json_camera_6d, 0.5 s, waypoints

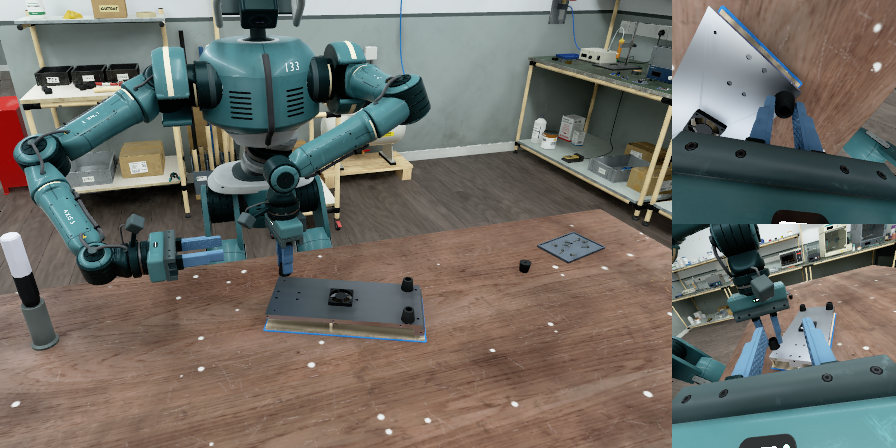R -229 47 948, 96 -12 26, 28 45 -85, 44. L -110 87 1068, -1 89 47, -42 -43 80, 23. Base. Camera 656, 1 -88 -47
{"right": {"position": [-0.229, 0.047, 0.948], "rotation": [0.014, -0.885, -0.466, 0.284, 0.450, -0.847], "gripper": 0.044}, "left": {"position": [-0.110, 0.087, 1.068], "rotation": [-0.909, 0.186, -0.373, -0.416, -0.427, 0.803], "gripper": 0.023}, "base": [0.000, 0.000, 0.000]}

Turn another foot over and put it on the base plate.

{"right": {"position": [-0.229, 0.047, 0.948], "rotation": [0.014, -0.885, -0.466, 0.284, 0.450, -0.847], "gripper": 0.044}, "left": {"position": [-0.110, 0.101, 1.077], "rotation": [-0.909, 0.185, -0.373, -0.416, -0.427, 0.803], "gripper": 0.001}, "base": [0.000, 0.000, 0.000]}
